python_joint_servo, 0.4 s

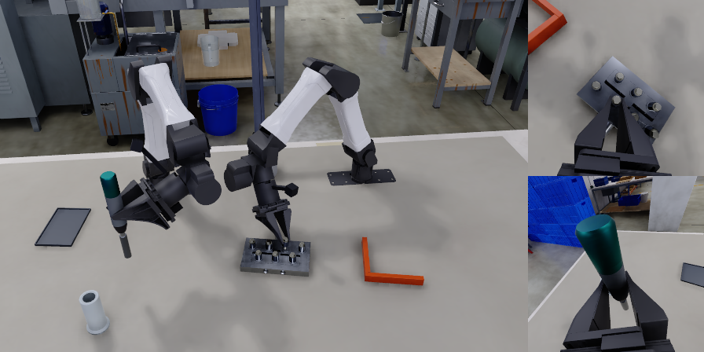R joints 23 11 100 61 158 -99, 442 -327 235, 41 -83 -38, -90 -44 0, 30. L joints 62 23 108 42 127 -102, 360 30 50, 57 20 -80, 31 -95 -1, 15. Camera 1211 -80 847, -81 6 -58, 8 100 -1
right.servo_j([0.400, 0.191, 1.750, 1.057, 2.751, -1.728])
right.gripper.move(0.030)
left.servo_j([1.077, 0.404, 1.879, 0.739, 2.208, -1.788])
left.gripper.move(0.015)

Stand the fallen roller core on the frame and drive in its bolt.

right.gripper.move(0.020)
left.servo_j([1.074, 0.411, 1.884, 0.726, 2.208, -1.791])
left.gripper.move(0.011)
